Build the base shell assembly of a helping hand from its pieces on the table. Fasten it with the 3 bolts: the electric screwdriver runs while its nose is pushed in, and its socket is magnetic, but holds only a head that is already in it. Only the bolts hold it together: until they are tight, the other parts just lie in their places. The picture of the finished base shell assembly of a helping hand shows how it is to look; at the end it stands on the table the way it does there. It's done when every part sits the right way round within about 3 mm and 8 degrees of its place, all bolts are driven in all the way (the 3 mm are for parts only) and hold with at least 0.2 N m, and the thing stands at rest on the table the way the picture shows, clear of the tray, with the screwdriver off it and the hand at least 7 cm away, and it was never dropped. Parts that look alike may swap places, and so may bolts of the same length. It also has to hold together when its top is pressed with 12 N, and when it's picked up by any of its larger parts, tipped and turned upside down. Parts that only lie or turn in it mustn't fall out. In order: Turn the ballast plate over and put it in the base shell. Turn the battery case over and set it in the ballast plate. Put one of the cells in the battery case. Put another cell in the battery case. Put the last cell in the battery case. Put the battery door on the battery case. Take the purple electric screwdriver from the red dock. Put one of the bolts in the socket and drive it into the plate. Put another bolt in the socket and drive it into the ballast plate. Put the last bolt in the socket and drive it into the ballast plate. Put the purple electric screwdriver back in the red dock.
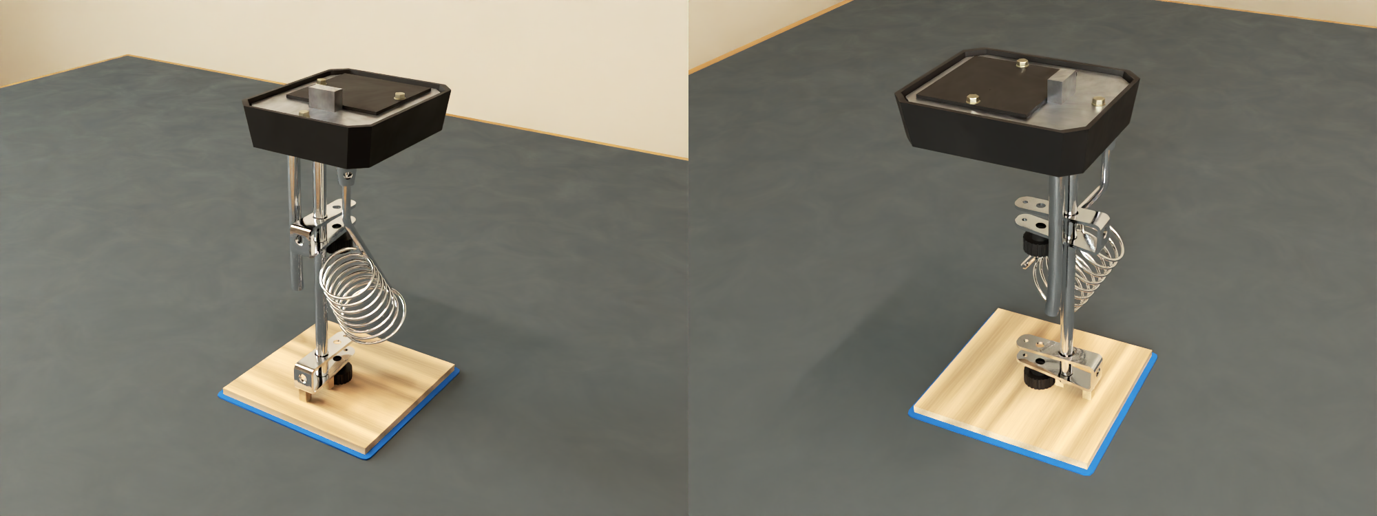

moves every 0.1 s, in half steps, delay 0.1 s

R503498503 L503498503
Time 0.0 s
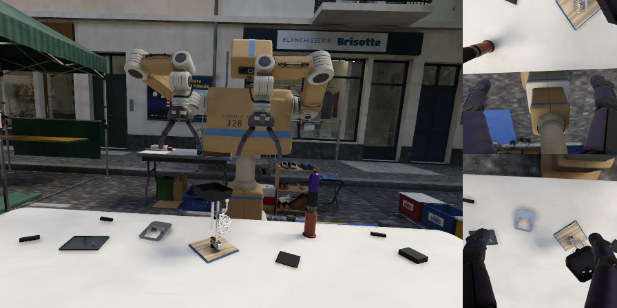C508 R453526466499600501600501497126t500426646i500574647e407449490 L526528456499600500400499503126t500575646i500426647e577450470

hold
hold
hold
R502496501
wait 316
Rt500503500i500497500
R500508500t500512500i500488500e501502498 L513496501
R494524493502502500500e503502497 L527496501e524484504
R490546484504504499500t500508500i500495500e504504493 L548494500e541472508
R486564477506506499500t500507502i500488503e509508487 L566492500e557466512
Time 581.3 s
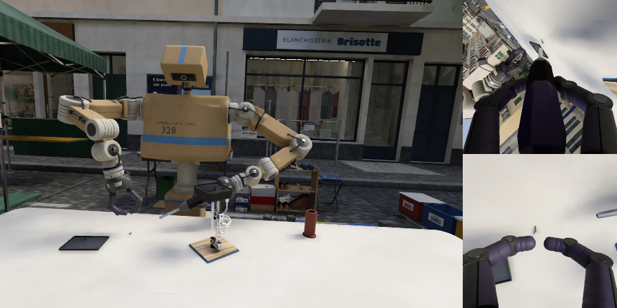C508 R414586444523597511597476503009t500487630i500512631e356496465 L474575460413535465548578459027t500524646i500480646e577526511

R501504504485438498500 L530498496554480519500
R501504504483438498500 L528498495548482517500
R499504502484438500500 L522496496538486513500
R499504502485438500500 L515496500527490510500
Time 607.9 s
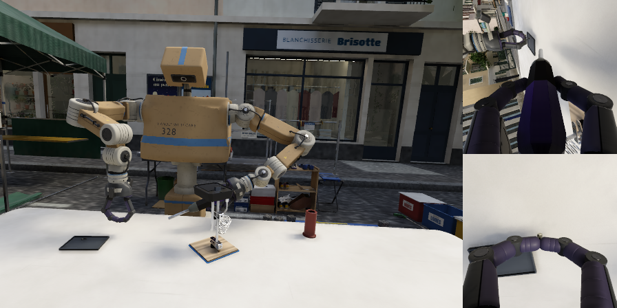C508 R406592440499600501599501483000t500493629i500506630e365499463 L482576459413537467536593509027t500524646i500480646e580522513

R494496501500546500500e502490500
R494496501500546500500
R494496501500546500500
R494494501500548498500e499500502
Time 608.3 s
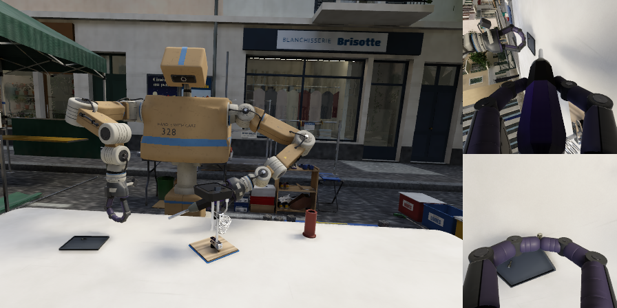C508 R405591440499600502587501451000t500493629i500506630e364498463 L482576459413537467536593509027t500524646i500480646e580522513

R494496501500546498500e500490500
R494496501500544498500
R497498505501538496500
R501494504503530489500
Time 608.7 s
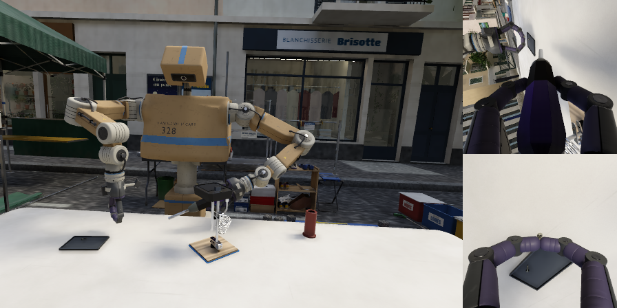C508 R405591439501600501562500421000t500493629i500506630e362498464 L482576459413537467536593509027t500524646i500480646e580521513

R506496509506522484500
R512498514509512477500
R516498514509506471500
R518498512509502469500
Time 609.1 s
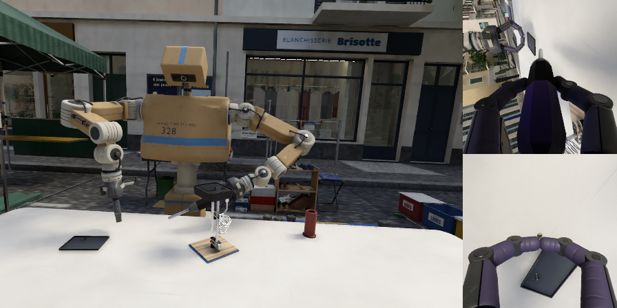C508 R407590441513599505550498413000t500493629i500506630e357500465 L482576458413537467536593509027t500524646i500480646e580521513

R515498511506500474500 L496496501
R511498510505500478500 L484496500
R508496508504500484500 L467496498
L441494495
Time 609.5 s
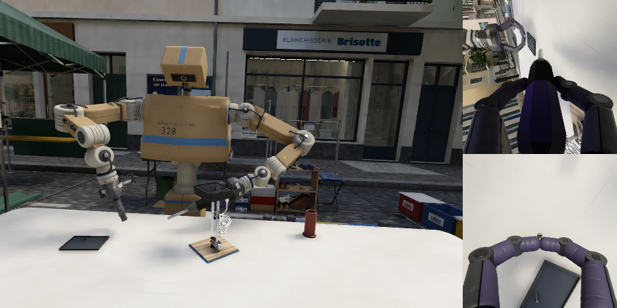C508 R411590443532594510548493413000t500493629i500506630e349504468 L480576458413537467536593509027t500524646i500480646e579522513

L422494493
L409494492
L414496493
R499498502 L431494495
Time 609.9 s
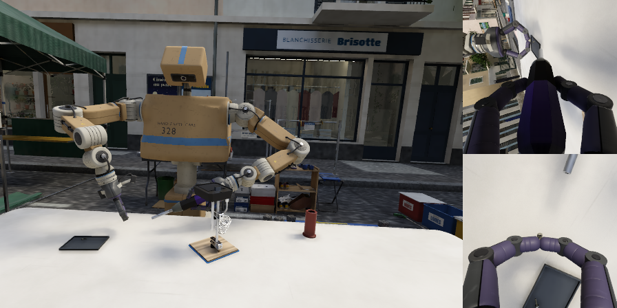C508 R412590443534593511548493412000t500493629i500506630e349505469 L465576456413536467535593509027t500524646i500480646e572532506

L456496497
L480496501
hold
L499496502
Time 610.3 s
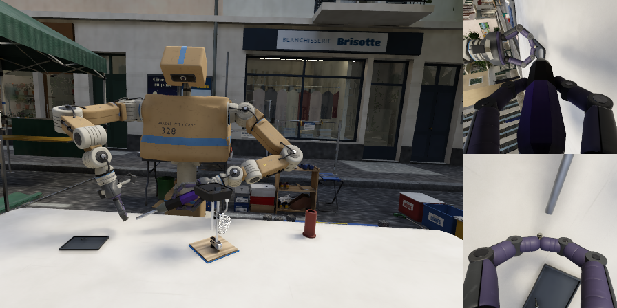C508 R412590443534593511548493412000t500493629i500506630e349505469 L454576455413537467536593509027t500524646i500480646e565538502

hold
hold
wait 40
Rt500505498
hold
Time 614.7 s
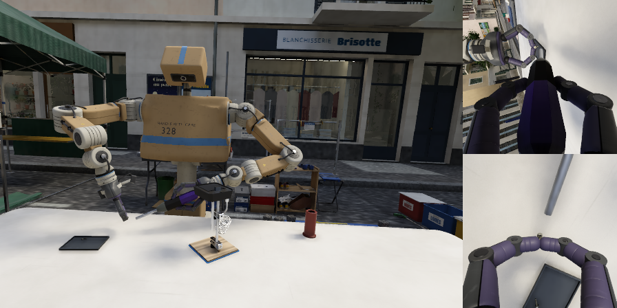C508 R412590443534593511548493412000t500493629i500506630e349505469 L454576455413537467536593509027t500524646i500480646e564538502

hold
Ri500489491
hold
hold
Li500534482
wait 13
R500498502
R505502503
R512504505
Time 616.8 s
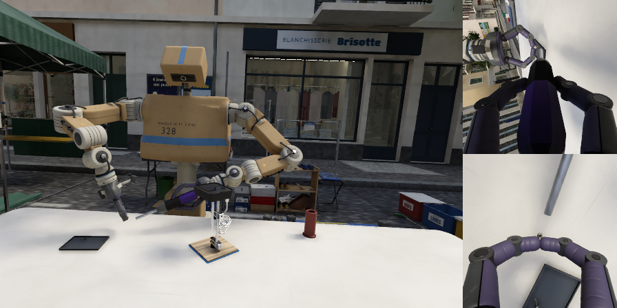C508 R412590443534593511548493412000t500493630i500506630e349505469 L454576455413537467536593509027t500524646i500480646e564538502

R514504505
R514504505
R512504505
R512502505
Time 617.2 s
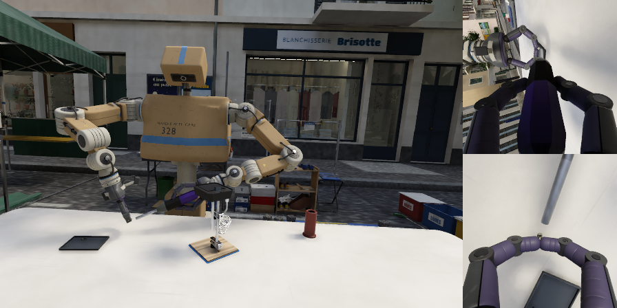C508 R415592444534593511548493412000t500493630i500506630e351506468 L454576455413537467536593509027t500524646i500480646e564538502

R509500504
R505494503
Re504492499
hold
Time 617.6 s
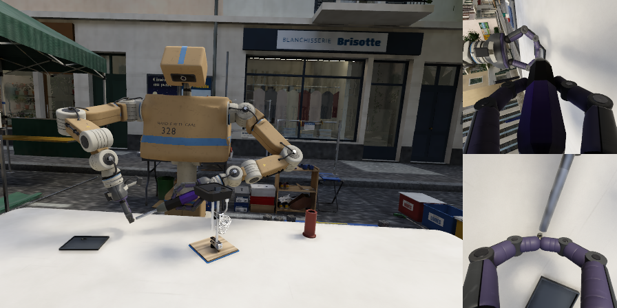C508 R416592444534593511548493412000t500493630i500506630e352506468 L454576455413537467536593509027t500524646i500480646e564538502

R499498502
hold
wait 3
R500498502
R503500503
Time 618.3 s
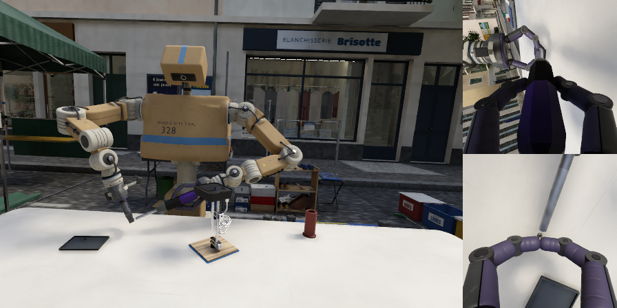C508 R416592444534593511548493412000t500493630i500506630e352506468 L454576455413537467536593509027t500524646i500480646e564537502

R503498503
R503496503
R503496503
hold
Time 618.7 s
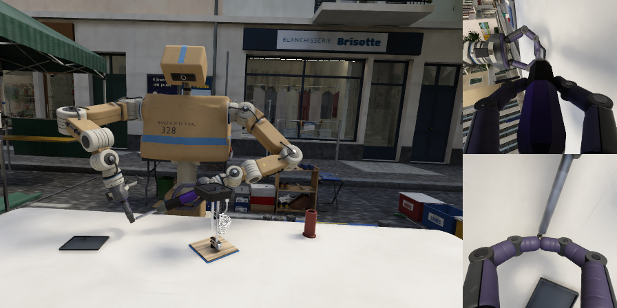C508 R417592444534593511548493412000t500493630i500506630e353506468 L454576455413537467536593509027t500524646i500480646e564537502

R501496504
R503496503
hold
Li500534483
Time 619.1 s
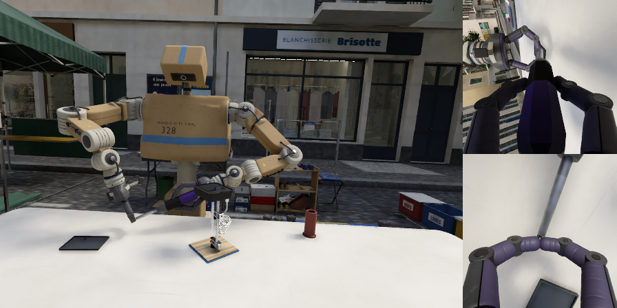C508 R418592445534593511548493412000t500493630i500506630e353506467 L454576455413537467536593509027t500524646i500480646e564537502

R501496504
R503496503
R503496503
R499496502
Rt500505497
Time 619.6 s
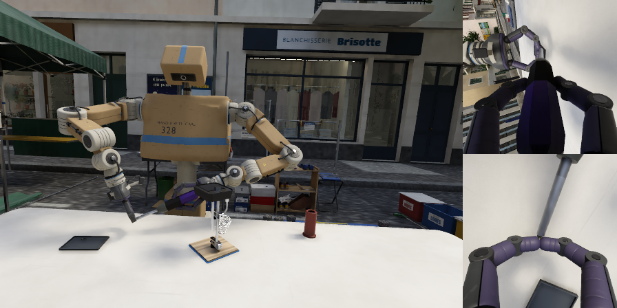C508 R418592445534593511548493412000t500493630i500506629e354506467 L454576455413537467536593509027t500524646i500480646e564537502

Rt500507496i500492496
hold
Rt500506496
Ri500491495
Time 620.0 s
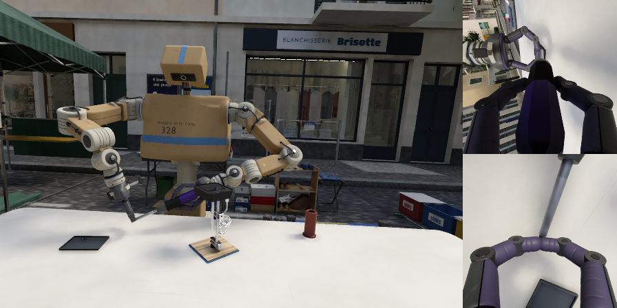C508 R418592445534593511548493412000t500495629i500505629e353506467 L454576455413537467536593509027t500524646i500480646e564537502

R500502502t500505497
R500502500
hold
R500496498i500491495
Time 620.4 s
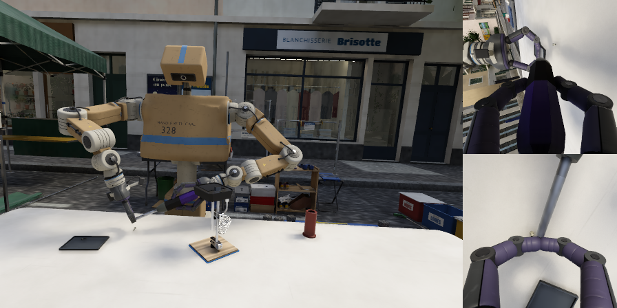C508 R418592445534593511548493412000t500495629i500505629e354506467 L454576455413537467536593509027t500524646i500480646e564537502

hold
hold
Rt500506496
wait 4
R499498502500502500500
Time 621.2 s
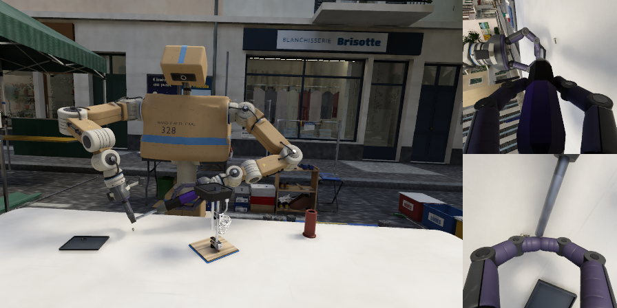C508 R418592444534593511548493412000t500495629i500505629e354506467 L454576455413537467536593509027t500524646i500480646e564537502

R501498504502506500500
R501496504504512501500
R499496504507518502500
R500496506507522502500
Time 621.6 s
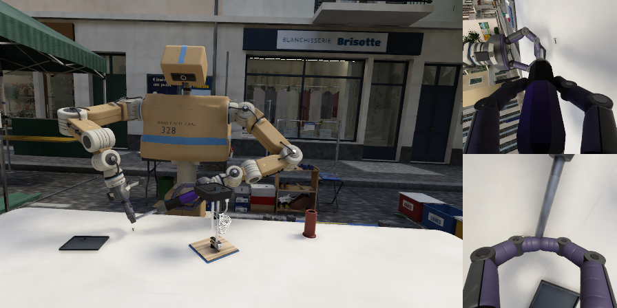C508 R419592444535593511542495409000t500495629i500505629e354506467 L454576455413537467536593509027t500524646i500480646e564537502

R500494506507522502500
R500494506507520502500
R501496506506514500500
R501496504504508501500
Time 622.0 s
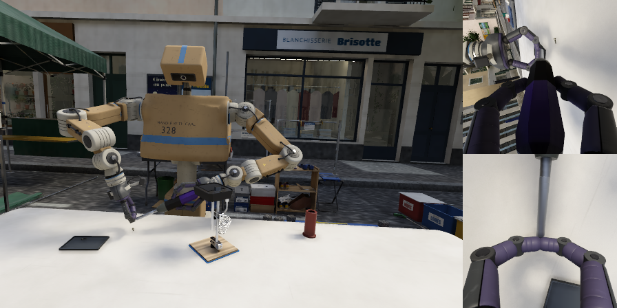C508 R419592445535593510527501404000t500495629i500505629e353507468 L454576455413537467536593509027t500524646i500480646e564537502

hold
Li500535482
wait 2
Re502530508
R501496504
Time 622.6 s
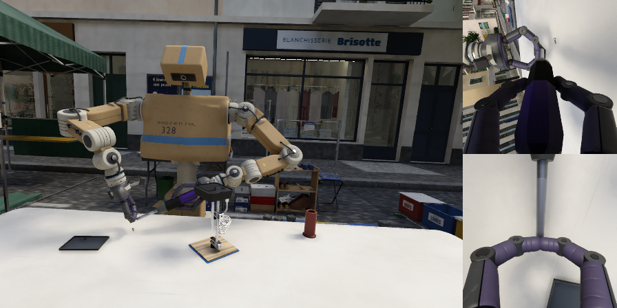C508 R419591445534593511525502403000t500495629i500505629e354508468 L454576455413537467536593509027t500523646i500480646e564537502

L499496502509496502500
L500496502522490507500
L499496502542482512500
R500498502 L498494500565474519500
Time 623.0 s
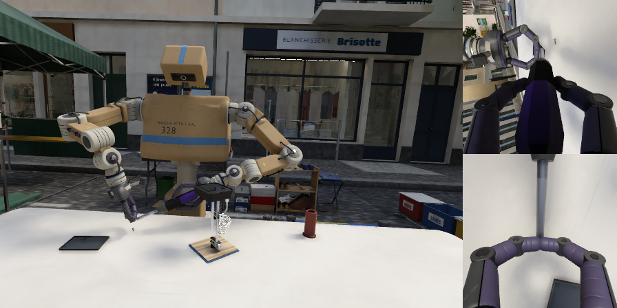C508 R419591445534593511525502403000t500495629i500505629e354511469 L454576455414538467533592518027t500523646i500480646e564538502

L498494500582468520500
L498494500588464523500
L498496500589462525500
L498496500591464524500
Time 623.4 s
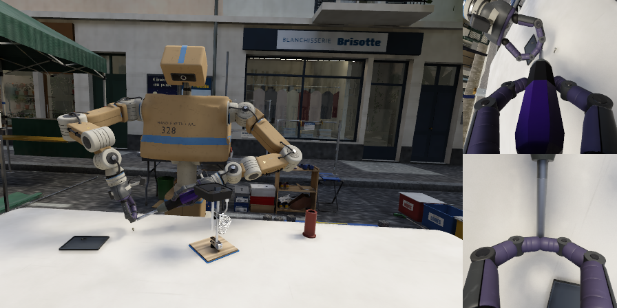C508 R419591445534593511525502403000t500495629i500505629e354511469 L454575455415543470510569571027t500523646i500480646e563538501

L500496500588466523500e494494483
L500496498582466520500
L498496500566472516500
L500496502553478513500
